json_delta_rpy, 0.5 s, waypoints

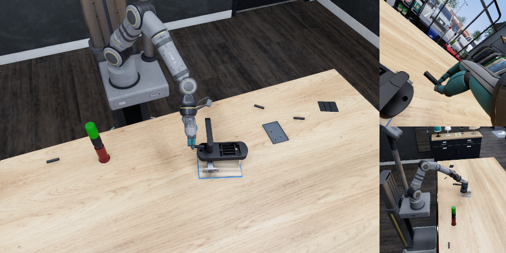R 568 159 917, 20 -3 -98, 91 -38 20, 1, tips 13 30 104, 13 50 106, 5 37 55. Base. Camera 1125 -62 1789, -58 22 -79, 35 94 0

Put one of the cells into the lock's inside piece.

{"arm": {"position": {"x": 29.4, "y": 102.5, "z": 5.0}, "rotation": {"roll": -15.0, "pitch": 1.2, "yaw": 3.1}, "grip": 0.00, "thumb": {"thumb_x": 0.1, "thumb_y": 5.6, "thumb_z": -2.1}, "index": {"index_x": 0.9, "index_y": -6.1, "index_z": -1.8}, "middle": {"middle_x": -0.1, "middle_y": 0.0, "middle_z": 0.4}}, "base": {"forward": 0.1, "left": 0.2, "turn_left": 0.0}}
